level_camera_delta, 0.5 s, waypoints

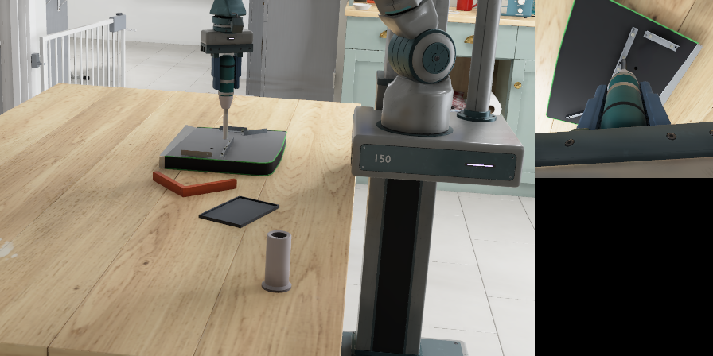R -77 393 2007, 1 100 0, -93 1 -37, 36. Base. Camera 581, 1 29 96, 100 -4 0

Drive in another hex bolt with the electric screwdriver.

R496502505501461501490 B500500500
